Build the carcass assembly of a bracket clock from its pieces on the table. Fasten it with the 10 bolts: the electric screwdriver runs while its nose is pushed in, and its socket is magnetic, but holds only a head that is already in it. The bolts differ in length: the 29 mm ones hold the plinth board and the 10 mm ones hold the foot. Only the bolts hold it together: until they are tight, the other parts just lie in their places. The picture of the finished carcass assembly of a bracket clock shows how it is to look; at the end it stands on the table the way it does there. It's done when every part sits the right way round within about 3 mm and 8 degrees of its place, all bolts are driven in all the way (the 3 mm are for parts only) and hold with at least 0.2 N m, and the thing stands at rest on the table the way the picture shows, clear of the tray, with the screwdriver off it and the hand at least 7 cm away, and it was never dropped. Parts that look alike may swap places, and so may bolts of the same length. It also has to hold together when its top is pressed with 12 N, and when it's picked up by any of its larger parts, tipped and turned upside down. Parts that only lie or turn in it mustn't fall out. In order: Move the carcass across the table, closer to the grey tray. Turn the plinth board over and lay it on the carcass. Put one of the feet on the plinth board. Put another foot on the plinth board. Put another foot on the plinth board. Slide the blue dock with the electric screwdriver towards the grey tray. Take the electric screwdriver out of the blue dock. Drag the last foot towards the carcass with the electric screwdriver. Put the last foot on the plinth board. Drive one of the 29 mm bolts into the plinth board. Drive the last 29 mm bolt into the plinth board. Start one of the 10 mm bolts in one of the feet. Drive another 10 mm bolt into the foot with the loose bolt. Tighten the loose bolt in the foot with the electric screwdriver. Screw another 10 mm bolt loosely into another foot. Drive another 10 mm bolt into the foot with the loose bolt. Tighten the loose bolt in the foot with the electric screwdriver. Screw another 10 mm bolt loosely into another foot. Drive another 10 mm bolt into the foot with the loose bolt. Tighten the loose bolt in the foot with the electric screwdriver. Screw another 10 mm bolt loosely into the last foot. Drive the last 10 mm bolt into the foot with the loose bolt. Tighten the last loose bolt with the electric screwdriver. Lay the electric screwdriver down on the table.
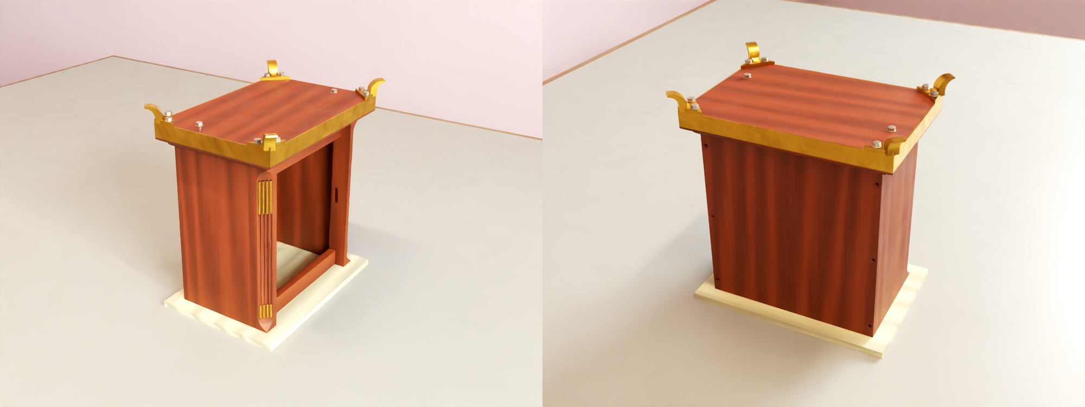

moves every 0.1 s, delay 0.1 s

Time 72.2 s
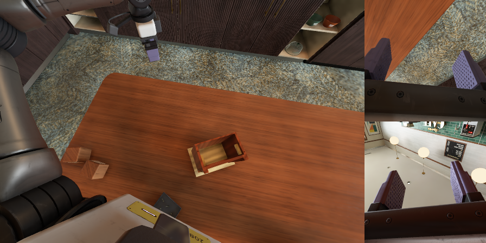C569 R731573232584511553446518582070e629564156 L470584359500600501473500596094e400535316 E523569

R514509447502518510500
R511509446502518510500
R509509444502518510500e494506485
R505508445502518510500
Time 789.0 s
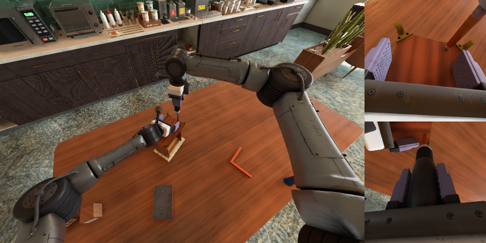C554 R494601352499600500529500596034e571556324 L481637353544545578587500451094e412596255 E473554

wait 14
R500500500
R500502500
R500504499
R500504499
R500503500
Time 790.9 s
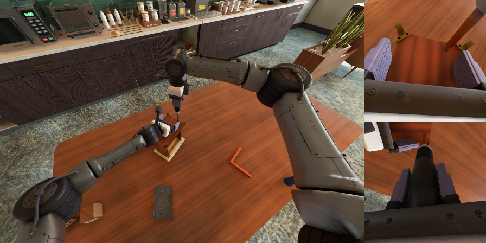C554 R494602352499600500529500596034e571556324 L481637353544545578587500451094e412596255 E473554

R500503500
hold
R500501500
R500500500
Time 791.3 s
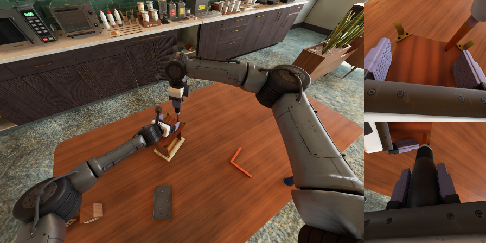C554 R494603352499600500529501596034e571557324 L481637353544545578587500451094e412596255 E473554

hold
hold
hold
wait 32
R500498500
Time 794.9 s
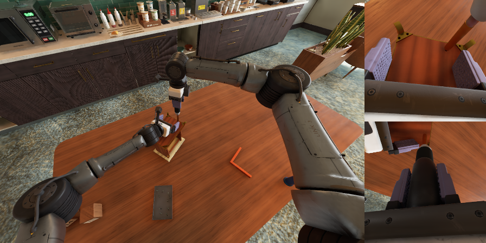C554 R494603352499600500529501596034e571557324 L481637353544545578587500451094e412596255 E473554

R500497500
R500495499
R500493499
hold
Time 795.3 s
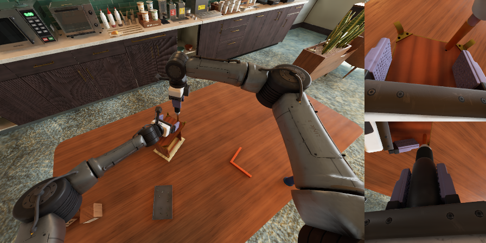C554 R494602352499600500529500596034e571557324 L481637353544545578587500451094e412596255 E473554

hold
hold
hold
R500499500
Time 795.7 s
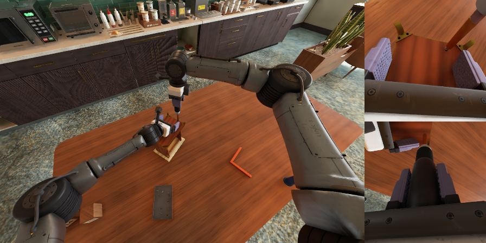C554 R494602352499600500529500596034e571556324 L481637353544545578587500451094e412596255 E473554

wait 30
R500500500
R500502500
R500503500
R500503499e500498499
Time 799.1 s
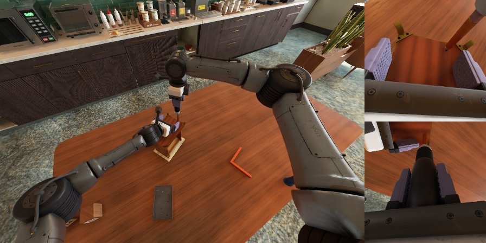C554 R494602352499600500529500596034e571557324 L481637353544545578587500451094e412596255 E473554

R500502499
R500502500
R500502500
R500503500
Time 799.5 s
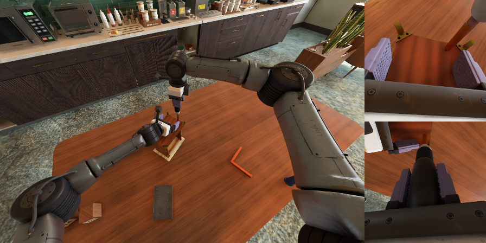C554 R494602352499600500529500596034e571555324 L481636353544545578587500451094e411595255 E473554

R500504500
R500505500
R501506499
hold
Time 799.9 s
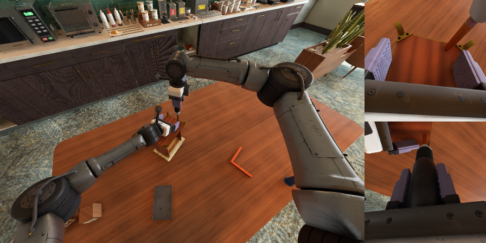C554 R494602352499600500529501596034e571555324 L481636353544545578587500451094e411595255 E473554

hold
hold
hold
R500504499
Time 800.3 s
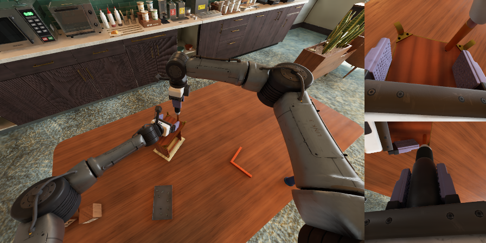C554 R494603352499600500529501596034e572556324 L481636353544545578587500451094e411595255 E473554

hold
hold
hold
hold
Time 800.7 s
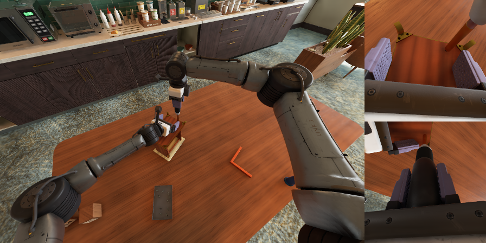C554 R494603352499600500529501596034e571556324 L481636353544545578587500451094e411595255 E473554

hold
hold
hold
R500503499
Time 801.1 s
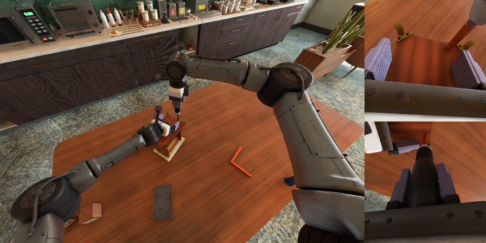C554 R494603352499600500529501596034e571556324 L481636353544545578587500451094e411595255 E473554

hold
hold
hold
hold
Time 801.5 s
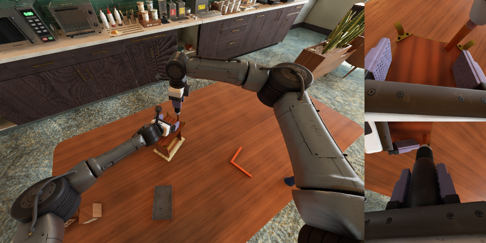C554 R494603352499600500529500596034e571556324 L481636353544545578587500451094e411595255 E473554

R501503500
hold
hold
hold
R500503500
